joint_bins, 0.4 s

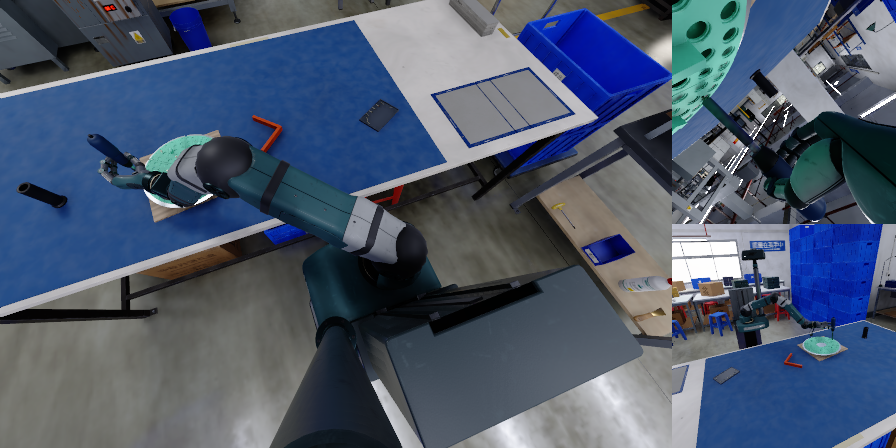R joints -52 61 77 -54 -92, 591 616 154, 96 25 10, -25 97 3, 24, tips 16 29 123, 21 68 125, 5 69 124. Torso joints 531. Base. Camera -7 155 697, 34 -12 -93, -33 -95 0

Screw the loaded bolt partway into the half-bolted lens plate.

128 128 128 128 128 24 128 128 128 128 128 128 128 129 129 128 128 128 128
